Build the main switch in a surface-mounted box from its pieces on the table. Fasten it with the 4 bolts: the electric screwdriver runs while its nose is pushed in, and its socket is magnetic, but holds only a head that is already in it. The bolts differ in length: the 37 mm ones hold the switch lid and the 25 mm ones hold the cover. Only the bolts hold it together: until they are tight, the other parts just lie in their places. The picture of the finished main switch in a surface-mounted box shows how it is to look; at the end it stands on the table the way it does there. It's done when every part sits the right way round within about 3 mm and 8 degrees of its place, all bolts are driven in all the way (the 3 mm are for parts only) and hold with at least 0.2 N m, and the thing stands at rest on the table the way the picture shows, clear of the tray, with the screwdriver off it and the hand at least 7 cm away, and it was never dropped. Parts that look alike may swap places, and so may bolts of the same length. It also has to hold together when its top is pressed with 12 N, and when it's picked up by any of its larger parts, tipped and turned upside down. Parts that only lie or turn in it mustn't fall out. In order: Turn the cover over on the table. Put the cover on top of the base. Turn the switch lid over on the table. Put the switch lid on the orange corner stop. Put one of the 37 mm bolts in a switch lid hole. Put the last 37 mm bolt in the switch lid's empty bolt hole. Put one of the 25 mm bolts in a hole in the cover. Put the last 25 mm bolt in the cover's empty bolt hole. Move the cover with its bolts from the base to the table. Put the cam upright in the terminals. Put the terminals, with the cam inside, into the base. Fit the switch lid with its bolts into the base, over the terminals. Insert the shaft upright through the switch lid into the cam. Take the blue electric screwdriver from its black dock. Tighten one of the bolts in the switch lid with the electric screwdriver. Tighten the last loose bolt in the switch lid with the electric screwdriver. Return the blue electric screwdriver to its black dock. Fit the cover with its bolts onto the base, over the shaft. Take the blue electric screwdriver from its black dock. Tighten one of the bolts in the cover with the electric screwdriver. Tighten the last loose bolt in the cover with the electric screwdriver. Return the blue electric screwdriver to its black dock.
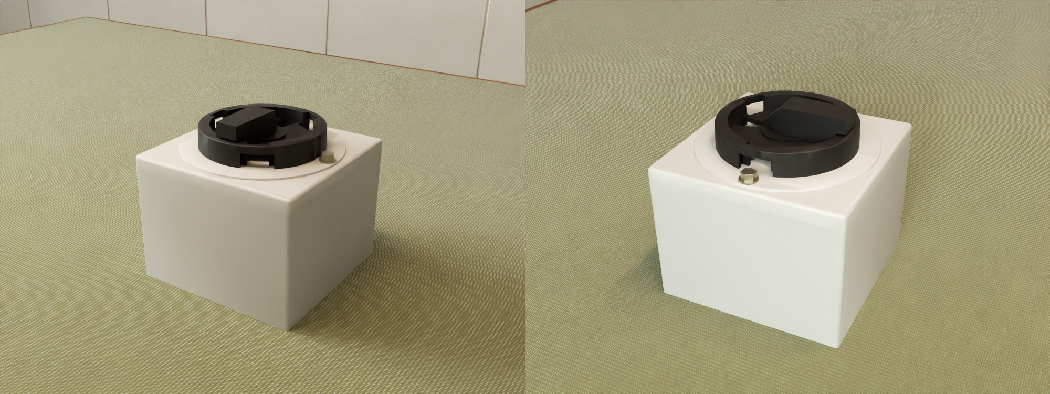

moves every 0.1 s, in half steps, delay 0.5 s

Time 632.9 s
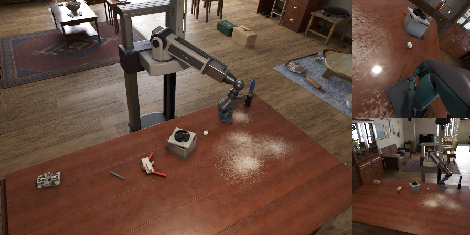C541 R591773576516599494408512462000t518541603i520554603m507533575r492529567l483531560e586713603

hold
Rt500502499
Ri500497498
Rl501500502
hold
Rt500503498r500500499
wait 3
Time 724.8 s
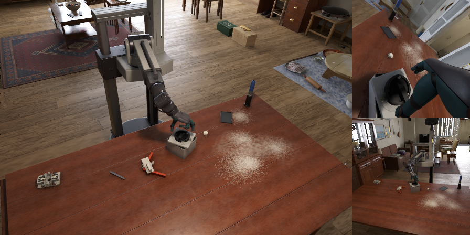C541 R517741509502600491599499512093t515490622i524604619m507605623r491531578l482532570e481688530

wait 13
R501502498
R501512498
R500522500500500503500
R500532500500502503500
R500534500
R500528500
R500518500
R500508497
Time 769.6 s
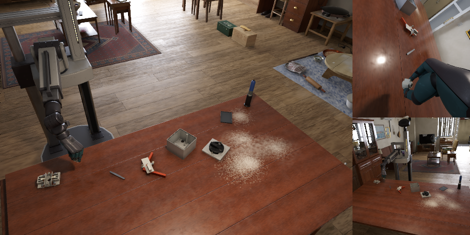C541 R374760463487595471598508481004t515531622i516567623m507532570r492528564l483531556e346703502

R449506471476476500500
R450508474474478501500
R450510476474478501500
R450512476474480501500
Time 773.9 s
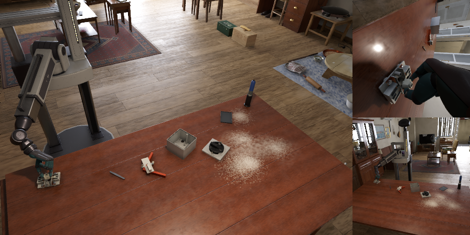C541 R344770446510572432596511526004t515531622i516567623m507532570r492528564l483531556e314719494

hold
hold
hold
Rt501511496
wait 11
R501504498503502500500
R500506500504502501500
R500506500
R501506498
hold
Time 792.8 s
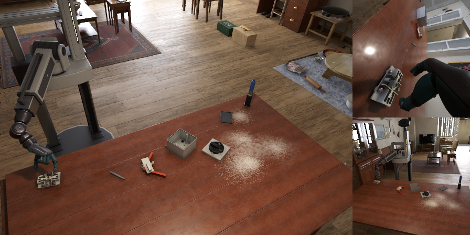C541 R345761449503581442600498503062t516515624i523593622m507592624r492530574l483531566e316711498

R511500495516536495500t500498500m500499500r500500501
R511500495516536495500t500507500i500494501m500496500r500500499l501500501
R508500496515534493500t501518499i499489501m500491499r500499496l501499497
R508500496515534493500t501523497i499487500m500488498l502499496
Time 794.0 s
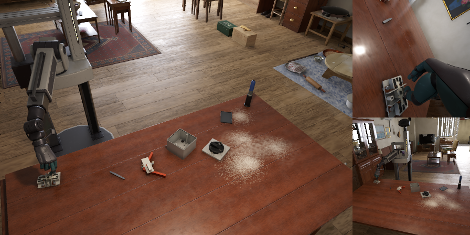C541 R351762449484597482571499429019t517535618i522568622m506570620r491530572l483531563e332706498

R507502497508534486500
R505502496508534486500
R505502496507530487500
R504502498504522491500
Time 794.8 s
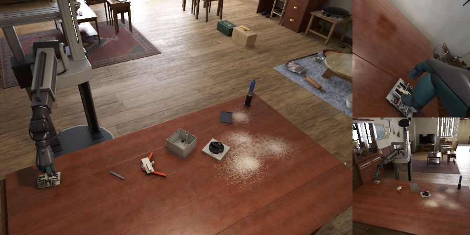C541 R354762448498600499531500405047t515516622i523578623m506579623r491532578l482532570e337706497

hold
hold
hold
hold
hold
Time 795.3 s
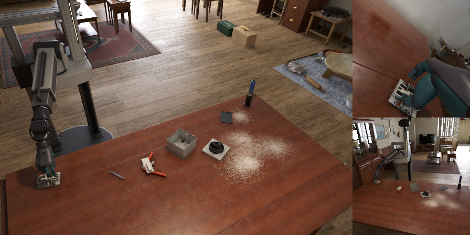C541 R354762448501600500526500403047t515516622i523578623m506579623r491532578l482532570e338706498

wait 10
R500504500
R500512500
R500522500
R501536498
R501542498500502503500
R501538498
R500526497
R498518499
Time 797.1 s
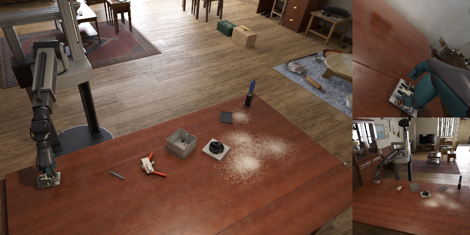C541 R354765449501600500526500403047t515516622i523578623m506579623r491532578l482532570e338708498

R500512500
R501508498
R501506498
hold
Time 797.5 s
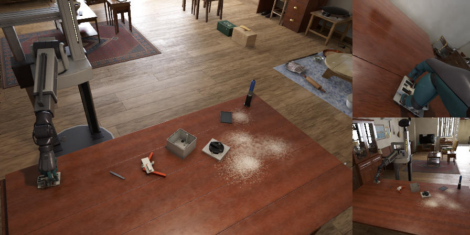C541 R354773448499600500525500403047t515516622i523578623m506579623r491532578l482532570e339714497

hold
hold
hold
hold
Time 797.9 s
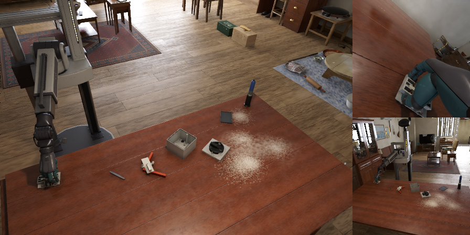C541 R354774448499600500525500403047t515516622i523578623m506579623r491532578l482532570e339716497

Rt500504500i500498500m500498500
Rt500502500i500499500
Rt500505499r500499498l501500499
Ri500499500r500499496l501500498
Rl501500497
Rr500499496
Rt500501500m500499500l501500498
Rt500501500i500499500
hold
Rt500502500m500499500
Ri500499500r500500499
hold
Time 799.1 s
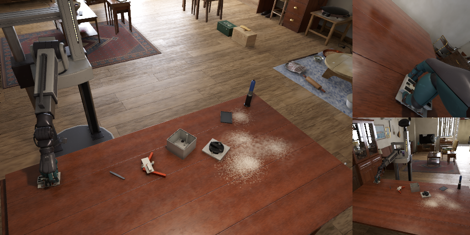C541 R354774449499600500525500403040t515522621i523576623m506576623r492530574l482532566e339716497

hold
R500502497m500499500
R500504497
Rt500502500
Ri500499500
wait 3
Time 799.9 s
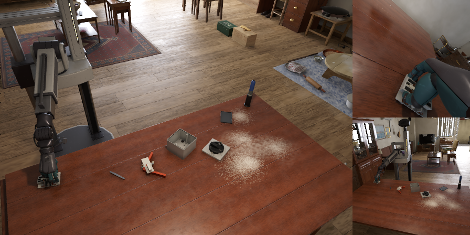C541 R354775448499600500525500403038t515522622i523575623m506575623r492530574l482531566e339716497

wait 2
Rt500504499i500499500m500499499
Rt501508498i500496500m500496499r500499497l501500499
Rt501512498i500494500m500495499r500499496l501499496
R501502498t501511498m500495499r500499496
Rt501511497m500495499r500499496l501500496
Rt501511497i499494499r500499496l501500496
Rr500499496
Rm500495499r500499496l501500497
Rr500500496
hold
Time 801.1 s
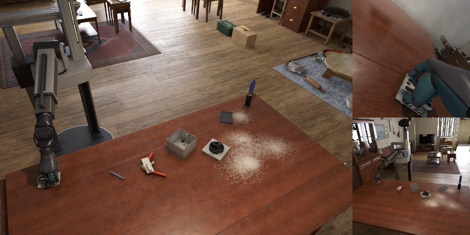C541 R354775448499600500525500403035t515524622i524574623m506574622r492529569l483531561e339716497

Rt501513497m500494499
Rt502522493i499489498m500489497r499501499l500500501
Rt503530489i499485497m499485495
Ri499485497r499501499
Rt504531488i499484497m499485495r500500498l501500500
hold
Rt504530488
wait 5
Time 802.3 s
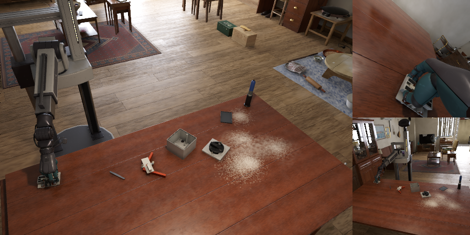C541 R354775448499600500525500403033t515525621i524573623m506573622r492529564l483531557e339716497

R498498499
R498496499
R500492497
R501490498
R501488498
R500488500
R500490500
R500492500
R501492498
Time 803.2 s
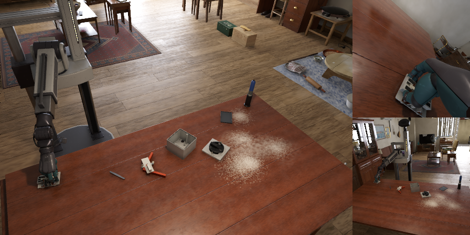C541 R354773448499600500525500403033t515525621i524573623m506573622r492529564l483531557e339715497

hold
hold
hold
hold
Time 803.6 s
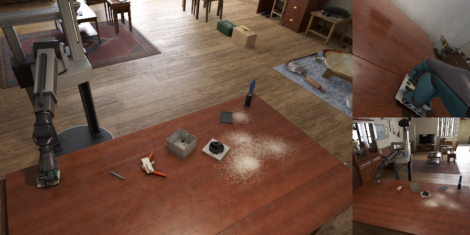C541 R354771449500600500525500403033t515525621i524573623m506573622r492529564l483531557e339713497

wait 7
Rm500485495
hold
hold
hold
R498498499
R498492499
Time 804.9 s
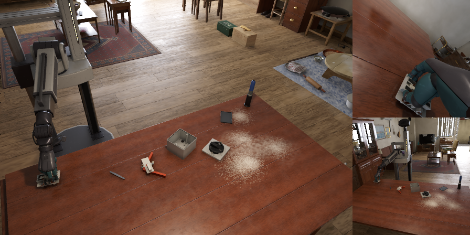C541 R354771448499600500525500403033t515525621i524573623m506573622r492529564l483531557e339713497

R500484500
R501476498
R501470498500498500500
R500468497
R500468497
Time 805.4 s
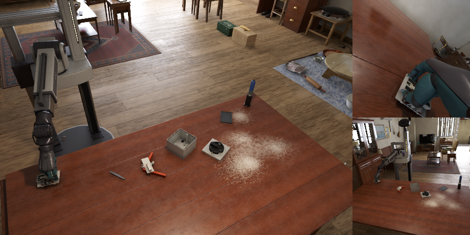C541 R354770448499600500525500403033t515525621i524573623m507573623r492529564l483531557e339712497

R501466498
R500468500
R500472500
R500476497
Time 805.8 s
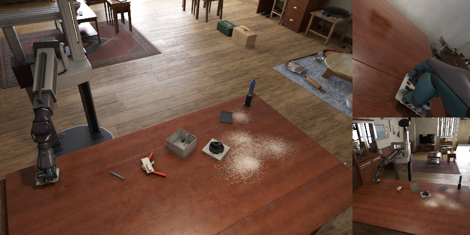C541 R354764448500600500526500403033t515525621i524573623m507573623r492529564l483531557e338708498

R501486498
hold
hold
hold
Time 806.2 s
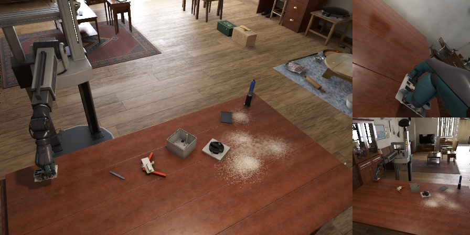C541 R354758448500600500526500403033t515525621i524573623m507573623r492529564l483531557e338702498

Rt504530488
hold
B501503500
B504509500
B507518500
B510527500
B513534500
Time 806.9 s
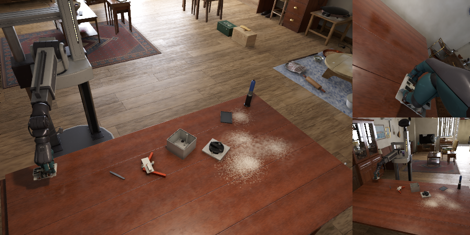C541 R354756448500600500526500403033t515525621i524573623m507573623r492529564l483531557e338701498

B516541500
B518548500
B520554500
B523558500
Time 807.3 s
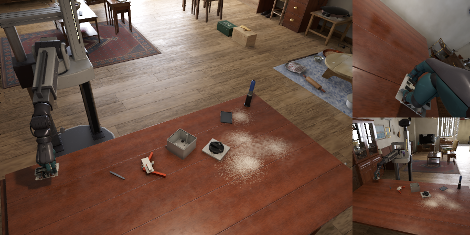C541 R360756449500600500526500403033t515525621i524573623m507573623r492529564l483531557e346701499

Rt505529488 B525562499
B525566499
Ri498483496 B525567500
Rt503529489 B526568500
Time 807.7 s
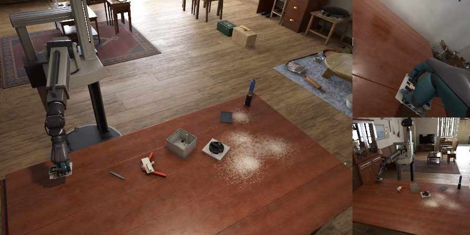C541 R382756452500600500526500403033t515525621i524573623m507573623r492529564l483531557e366701502

B527568500
B526566500
B524564500
B523561500
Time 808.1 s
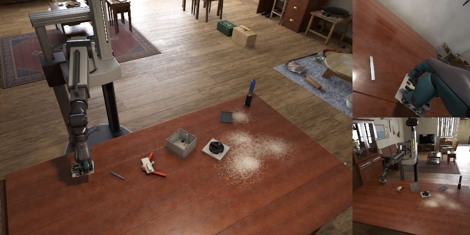C541 R407756455500600500526500403033t517525621i524573623m507573623r492529564l483531557e395701506

B522556500
B519549499
B517543499
Rt502530489 B514537500
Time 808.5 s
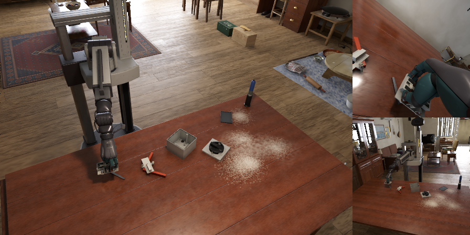C541 R437756459499600500526500403033t517525622i524573623m507573622r492529564l483531557e424701510

B511529500
Ri498483497 B508521500
B505513500
Rt503530488
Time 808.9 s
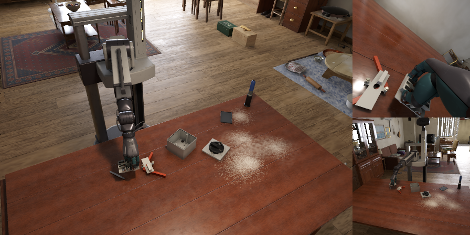C541 R461756463499600500526500403033t517525622i524573623m507573622r492529564l483531557e447701512

hold
hold
hold
hold
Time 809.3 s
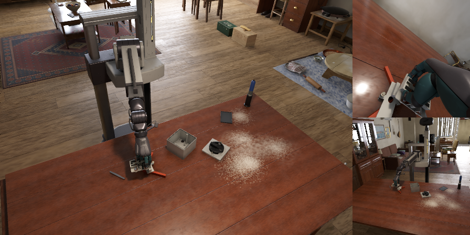C541 R473756464499600500526500403033t516525622i524573623m507573623r492529564l483531557e457701514

hold
hold
hold
hold
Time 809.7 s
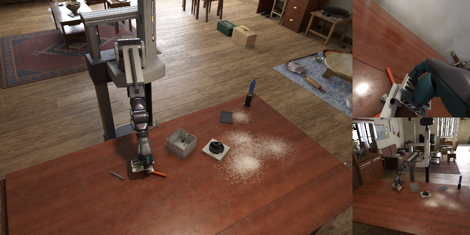C541 R473756464500600500526500403033t516525622i524573623m507573623r492529564l483531557e457701514

hold
hold
hold
hold
Rt502530488
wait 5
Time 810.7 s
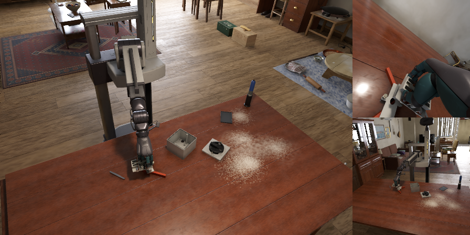C541 R473756464500600500526500403033t516525622i524573623m507573623r492529564l483531557e457701514

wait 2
R503494502500502500500
R510484507500504500500
R516472512500508500500t504529488
R519466514499510502500
R523466516500510503500
R523466516500510503500
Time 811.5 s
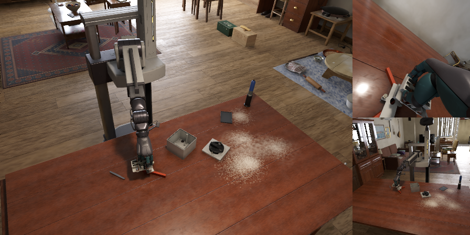C541 R473756464500600500526500403033t515525622i524573623m507573623r492529564l483531557e457700514

R525470516500512500500
R525474516500512500500
R524476518500512500500
R523480516502512501500
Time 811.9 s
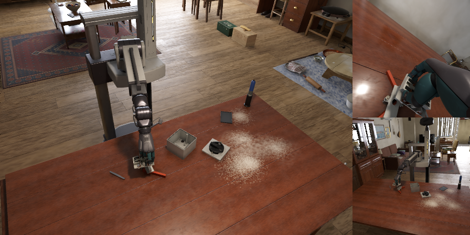C541 R477750467499600499520500402033t515525622i524573623m507573623r492529564l483531557e462695518

R524482518500512503500
R523484516499512502500
R523486516500510500500
R523486516500510500500
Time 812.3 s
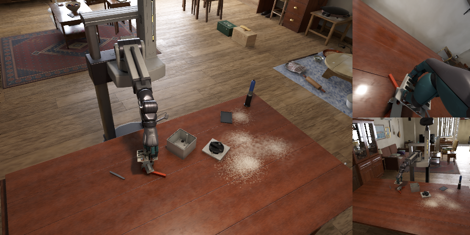C541 R482744471499600500512500401033t516525622i524573623m507573623r492529564l483531557e468690522

R523488516502510501500
R523488516502510501500
R521490515502512501500
R521492515500512500500
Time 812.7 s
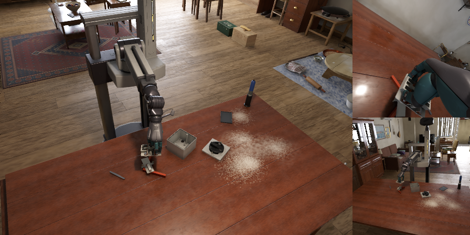C541 R487740476498600499502499400033t516525622i524573623m507573623r492529564l483531557e474688526

R523492516499510502500
R523492516500510503500
R523494516502512501500
R523496516502512501500
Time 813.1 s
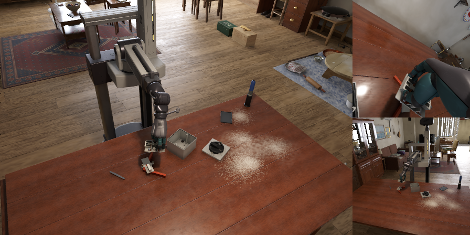C541 R491738479498600500495500400033t516525622i524573623m507573623r492529564l483531557e479685529

R523498516500510500500
R523498516500510500500
R524500518502512501500
R524500518502512501500
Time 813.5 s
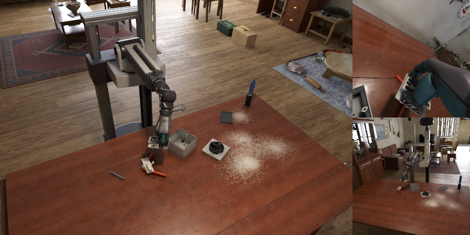C541 R496736483497600500487500401033t516525622i524573623m507573623r492529564l483531557e485684532

R524500518502512501500t502529488
R524500518502512501500
R526502519502514501500
R526506519500514500500
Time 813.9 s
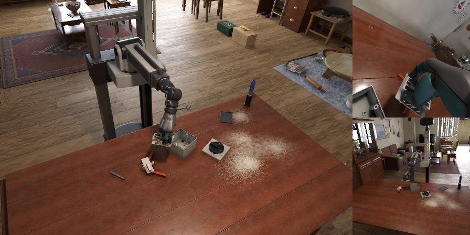C541 R501736487497600500478499402033t516525622i524573623m507573623r492529564l483531557e491684535

R528508520499514502500
R529510521502514501500
R529514521502514501500
R531516522502514501500
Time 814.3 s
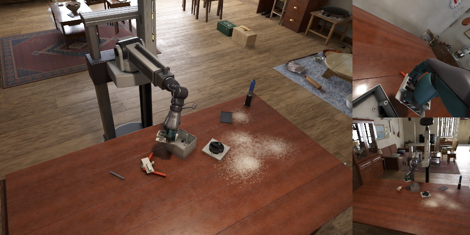C541 R507736492497600501468500405033t515525622i524573623m507573623r492529564l483531557e498684538

R532520523502516501500
R532526523502516501500
R531530522502516501500
R529534521502514501500t504529488
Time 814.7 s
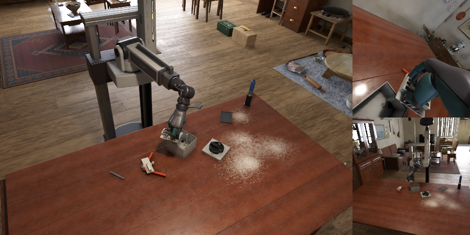C541 R512738496496600501460500408033t515525622i524573623m507573623r492529564l483531557e506686540

R524532518502512501500
R519528514502510501500
R511516508
hold
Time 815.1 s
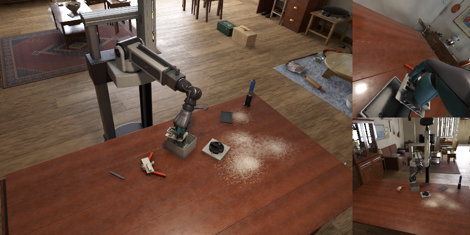C541 R519743501495600502450499414033t515525622i524573623m507573623r492529564l483531557e515691543

hold
hold
hold
R500500497
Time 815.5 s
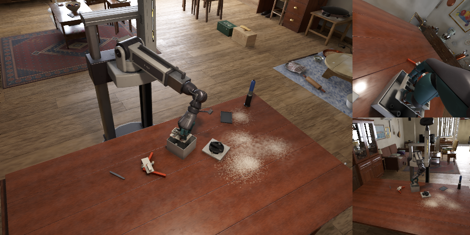C541 R524749505495600503442499418033t515525622i524573623m507573623r492529564l483531557e521696544

hold
hold
R498498499500502500500
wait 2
R500500497t503529489
hold
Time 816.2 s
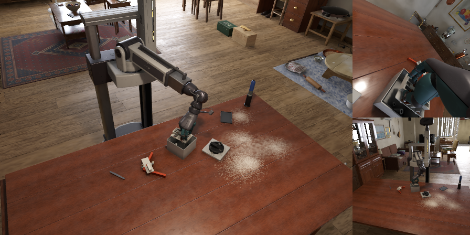C541 R524750505495600503442499418033t515525622i524573623m507573623r492529564l483531557e521696544

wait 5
Rt503528489
hold
hold
R498504496
R499512494502504501500
R500522490503506502500
R500528490503506502500
R501532491503506502500
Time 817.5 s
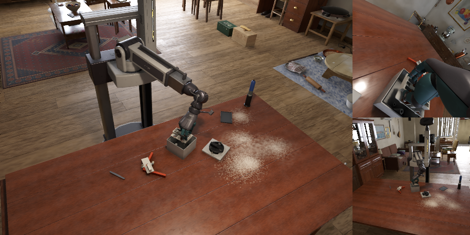C541 R524750505495600503442499419033t515525622i524573623m507573623r492529564l483531557e521696544

R499534494
R500536497
R498534499
R498532499
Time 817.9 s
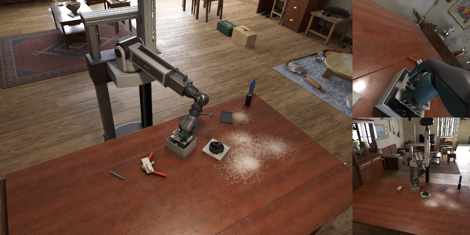C541 R524754504494600504439500421033t515525622i524573623m507573623r492529564l483531557e523699542

R496530499
R497528500
R497526500
R497522500
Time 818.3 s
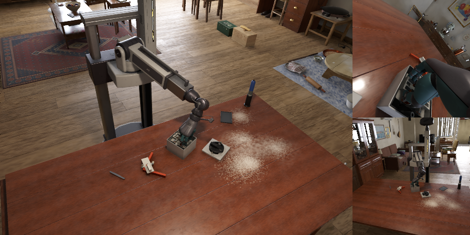C541 R525763504494600505438500422033t515525622i524573623m507573623r492529564l483531557e524706541

R496518499
R496512499
R498506499
hold
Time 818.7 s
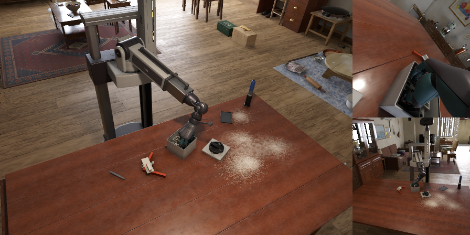C541 R524769504494600505438500422033t515525622i524573623m507573623r492529564l483531557e523711541

hold
hold
hold
hold
